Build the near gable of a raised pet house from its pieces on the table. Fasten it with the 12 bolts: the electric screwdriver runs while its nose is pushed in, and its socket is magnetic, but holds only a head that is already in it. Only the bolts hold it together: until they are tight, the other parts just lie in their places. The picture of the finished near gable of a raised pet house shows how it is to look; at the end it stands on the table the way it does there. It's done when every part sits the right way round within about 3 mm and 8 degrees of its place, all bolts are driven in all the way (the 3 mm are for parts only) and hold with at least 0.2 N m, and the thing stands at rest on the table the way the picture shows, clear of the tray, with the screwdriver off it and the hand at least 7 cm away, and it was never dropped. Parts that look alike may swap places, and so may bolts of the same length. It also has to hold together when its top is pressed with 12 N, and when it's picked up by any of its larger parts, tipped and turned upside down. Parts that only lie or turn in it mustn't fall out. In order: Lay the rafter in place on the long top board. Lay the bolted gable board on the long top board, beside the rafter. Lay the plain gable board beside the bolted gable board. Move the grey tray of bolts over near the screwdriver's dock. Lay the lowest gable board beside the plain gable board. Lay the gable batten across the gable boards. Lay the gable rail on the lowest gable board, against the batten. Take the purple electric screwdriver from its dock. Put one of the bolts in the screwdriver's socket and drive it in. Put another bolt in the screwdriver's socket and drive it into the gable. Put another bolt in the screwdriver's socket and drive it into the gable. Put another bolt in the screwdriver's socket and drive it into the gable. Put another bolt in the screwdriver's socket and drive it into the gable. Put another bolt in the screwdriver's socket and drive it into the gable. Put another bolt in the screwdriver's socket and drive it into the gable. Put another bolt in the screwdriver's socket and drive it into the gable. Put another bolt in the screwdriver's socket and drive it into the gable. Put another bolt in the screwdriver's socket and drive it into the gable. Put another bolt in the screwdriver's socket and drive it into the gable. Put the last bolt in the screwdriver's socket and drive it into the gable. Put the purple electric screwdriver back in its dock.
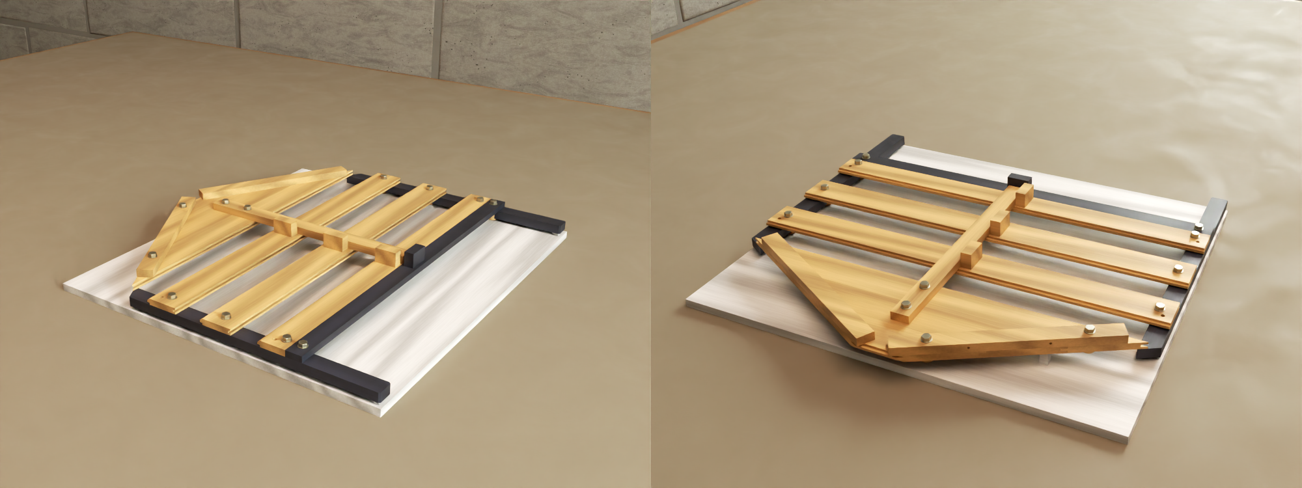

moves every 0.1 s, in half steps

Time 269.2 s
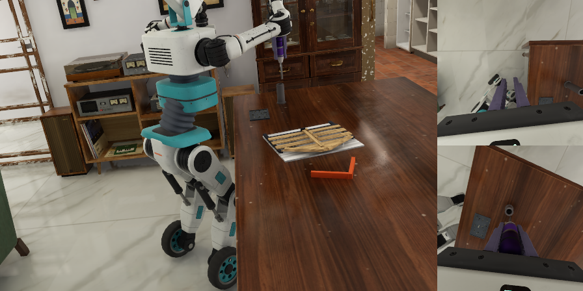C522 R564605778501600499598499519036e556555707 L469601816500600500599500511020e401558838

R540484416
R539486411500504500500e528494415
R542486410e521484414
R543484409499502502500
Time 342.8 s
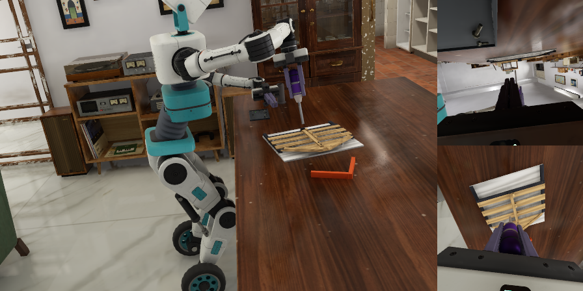C522 R560617647506597475596487475036e525555594 L544642707517513402599500517002e466622805

R470480600512552502500e528474564
R469482601513552500500
R470478600514552499500
R470478600513550497500
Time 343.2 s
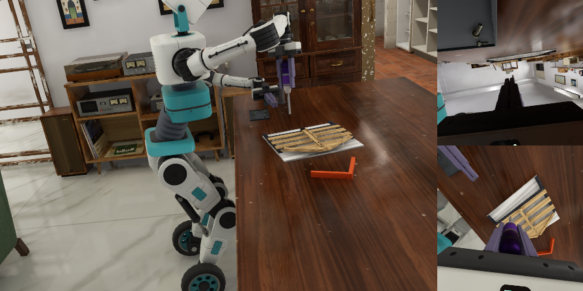C522 R553613669498599483578491439036e531550608 L544642707517513402599500517002e466622805

R474480602513550497500
R474480602512552494500
R475480598512552494500e505476558
R476478596512550494500
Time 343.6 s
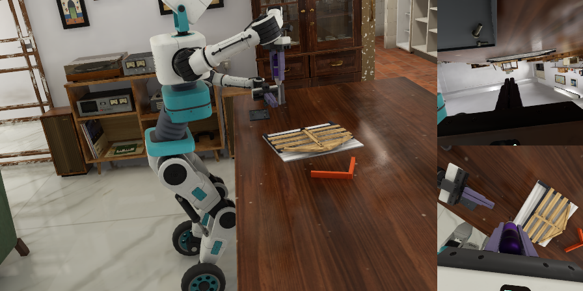C522 R547609691497600493549496413036e533546622 L544642707517513402599500517002e466622805

R476480596511550493500
R481490574508538494500
R488506540504522495500
R496514515503510497500
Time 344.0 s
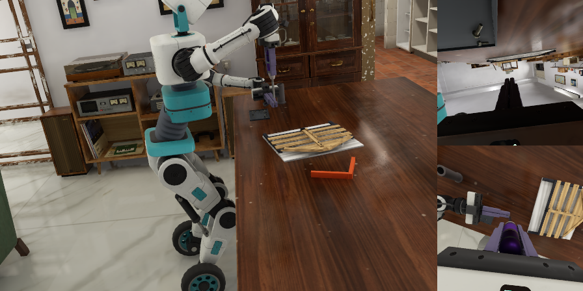C522 R543607706500600499523499403036e533543633 L544642707517513402599500517002e466622805

hold
hold
hold
hold
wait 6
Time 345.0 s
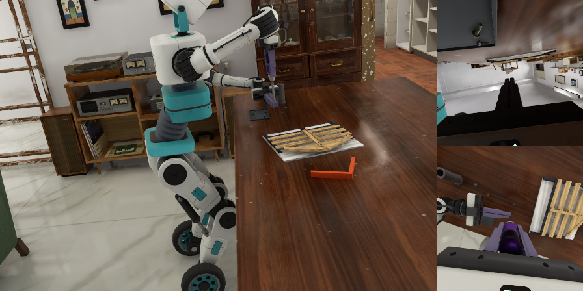C522 R543609707500600500521499402036e533543633 L544642707517513402599500517002e466622805

R500498500502500501500
R502500491509500502500
R505502481519500502500
R506504474526500503500
